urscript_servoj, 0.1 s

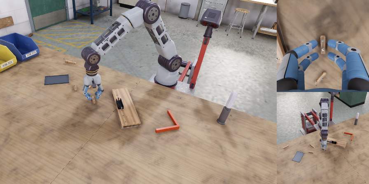R joints 30 30 96 0 54 15, 815 -291 39, -1 0 -100, 70 -71 -1, 24, tips 18 -20 146, 18 20 146, -18 20 146, -18 -20 146. Torso joints 214. Base. Camera 1562 265 764, -75 -28 -59, -42 91 9
servoj([0.5318, 0.5296, 1.6746, -0.0005, 0.9415, 0.2590])
rq_move(207)
set_thumb([0.018, -0.020, 0.146])
set_index([0.018, 0.020, 0.146])
set_middle([-0.018, 0.020, 0.146])
set_ring([-0.018, -0.020, 0.146])
set_torso([0.214])
set_base([0.000, 0.000, 0.0000])

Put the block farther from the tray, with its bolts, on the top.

servoj([0.5318, 0.5428, 1.6851, -0.0005, 0.9177, 0.2677])
rq_move(206)
set_thumb([0.018, -0.020, 0.147])
set_base([0.000, 0.000, -0.0001])
